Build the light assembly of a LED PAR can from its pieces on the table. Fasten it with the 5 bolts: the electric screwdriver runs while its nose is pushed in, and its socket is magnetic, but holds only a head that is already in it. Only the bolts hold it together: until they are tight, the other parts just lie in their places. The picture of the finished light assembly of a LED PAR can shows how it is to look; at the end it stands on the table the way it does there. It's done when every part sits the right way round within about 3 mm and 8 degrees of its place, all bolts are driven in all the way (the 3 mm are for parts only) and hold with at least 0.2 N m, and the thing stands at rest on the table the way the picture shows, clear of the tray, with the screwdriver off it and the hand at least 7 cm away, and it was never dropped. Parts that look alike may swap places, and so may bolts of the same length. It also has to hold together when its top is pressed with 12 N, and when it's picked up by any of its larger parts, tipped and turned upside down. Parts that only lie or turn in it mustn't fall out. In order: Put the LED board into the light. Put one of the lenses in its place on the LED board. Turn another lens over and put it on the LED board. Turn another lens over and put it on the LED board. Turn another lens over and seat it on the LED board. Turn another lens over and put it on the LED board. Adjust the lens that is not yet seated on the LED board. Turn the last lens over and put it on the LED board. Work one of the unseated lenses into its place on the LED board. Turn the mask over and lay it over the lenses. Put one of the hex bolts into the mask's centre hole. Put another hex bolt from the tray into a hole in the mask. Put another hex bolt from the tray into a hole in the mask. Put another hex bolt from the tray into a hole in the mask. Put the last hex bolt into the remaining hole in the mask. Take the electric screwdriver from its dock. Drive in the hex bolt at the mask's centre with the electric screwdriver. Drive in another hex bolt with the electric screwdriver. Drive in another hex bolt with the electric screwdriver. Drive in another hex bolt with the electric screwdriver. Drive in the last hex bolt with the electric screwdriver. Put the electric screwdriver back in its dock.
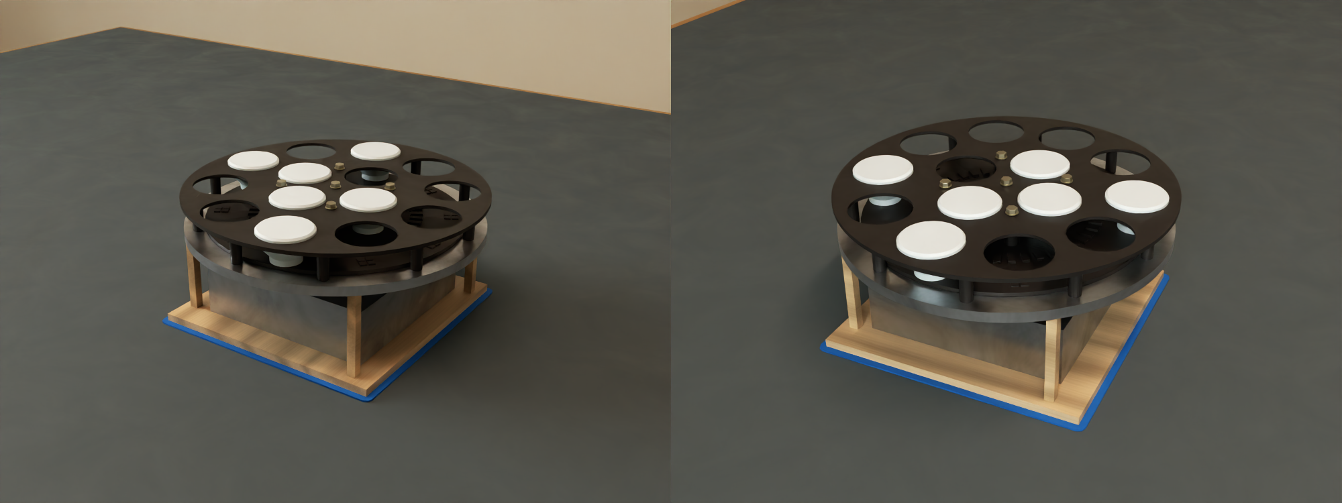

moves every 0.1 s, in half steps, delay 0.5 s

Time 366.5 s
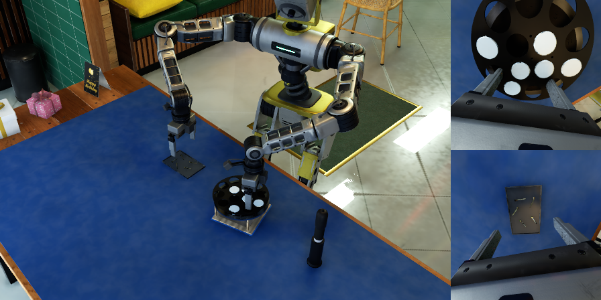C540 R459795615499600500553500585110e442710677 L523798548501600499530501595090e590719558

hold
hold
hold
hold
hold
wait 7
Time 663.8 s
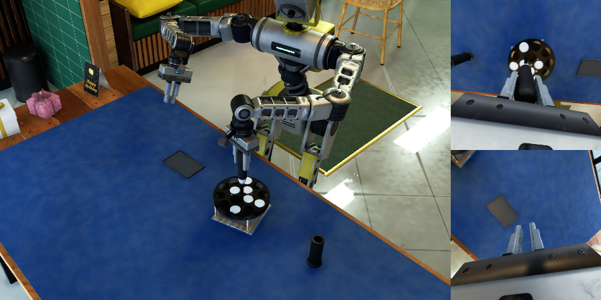C540 R448749621476591465415463462015e443716708 L513755542500600499440501580035e582710559

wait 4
L500506500
L502500500
L502492499
L502484499
L501472504
L500462516
L498470534
L499480547
L500492558
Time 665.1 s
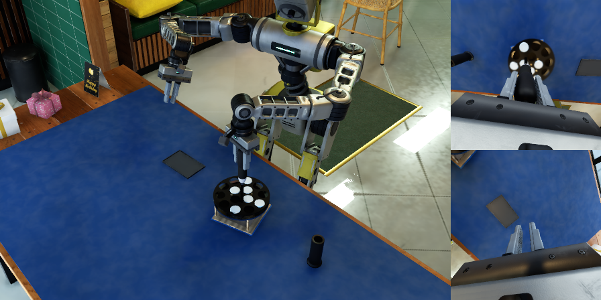C540 R448749621476591465415463462015e443715708 L513755542500600500440500580035e583709559

L501500562
L500506551
L500508533
L498506516
L499504506
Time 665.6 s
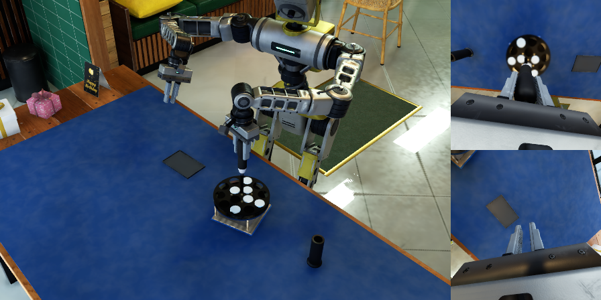C540 R448749621476591465415463462015e443715708 L513748548500600499440501580035e583706559

hold
hold
hold
hold
hold
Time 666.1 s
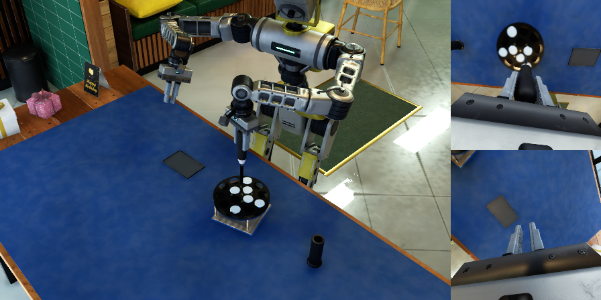C540 R448749621476591465415463462015e443715708 L513750560500600500440500580035e584708559

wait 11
L500502500
L500506498
L500510498
L500510500
L500510500
L500508500
L502510500
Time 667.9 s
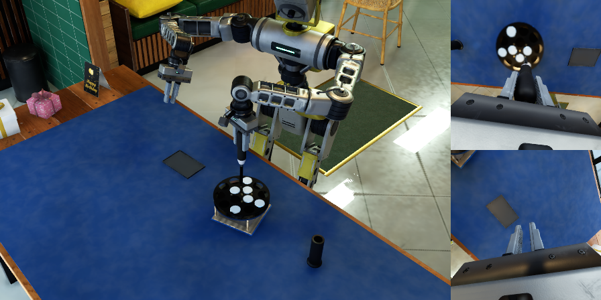C540 R448749621476591465415463462015e443715708 L513750560500600500440500580035e584708559

L502510500
L500510500
hold
hold
L500508500
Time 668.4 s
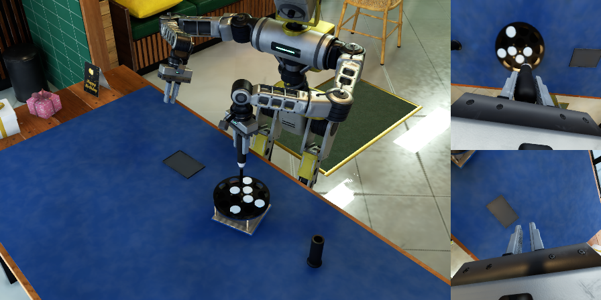C540 R448749621476591465415463462015e443715708 L513753559500600500440500580035e584710559

hold
hold
L500508500
hold
L502508500
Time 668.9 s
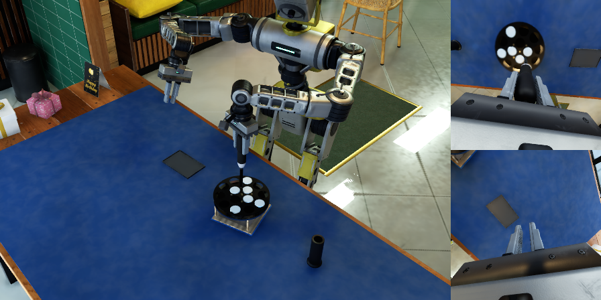C540 R448749621476591465415463462015e443715708 L513754559500600500440500580035e584710559

L502510500
hold
L500508500
hold
L500508500
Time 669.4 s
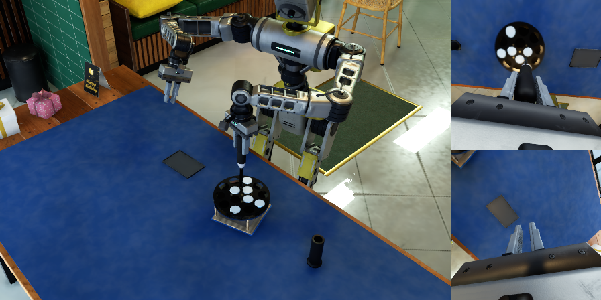C540 R448749621476591465415463462015e443715708 L513754560500600500440500580035e584710559

hold
hold
L500510500
hold
hold
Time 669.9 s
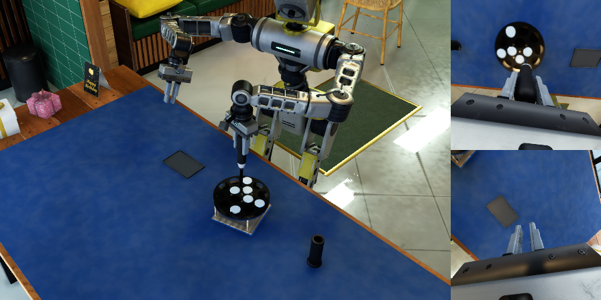C540 R448749621476591465415463462015e443715708 L513754560500600499440500580035e584710559

hold
hold
hold
hold
hold
